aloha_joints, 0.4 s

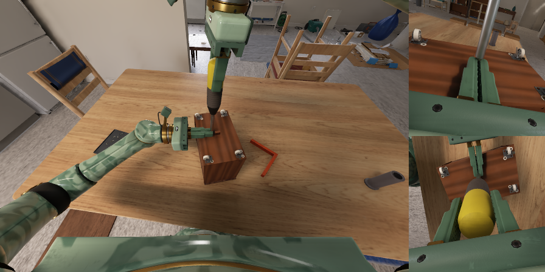R joints 122 18 -86 93 -104 116 -59, 440 -23 388, -2 9 -100, 99 14 0, 37. L joints 38 34 -50 104 -69 45 -89, 439 -16 194, 5 -100 -3, -100 -5 0, 2. Torso joints 297. Base. Head 0 54. Camera 155 0 563, 59 0 -81, 0 -100 0
[0.667, 0.593, -0.879, 1.813, -1.200, 0.777, -1.553, 0.02, 2.130, 0.322, -1.507, 1.631, -1.813, 2.023, -1.022, 0.34, 0.297, 0.000, 0.000, 0.000, 0.000, 0.941]

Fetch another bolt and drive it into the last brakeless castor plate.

[0.664, 0.592, -0.877, 1.812, -1.197, 0.779, -1.556, 0.04, 2.120, 0.326, -1.512, 1.643, -1.821, 2.013, -1.014, 0.00, 0.297, 0.000, 0.000, 0.000, 0.000, 0.939]
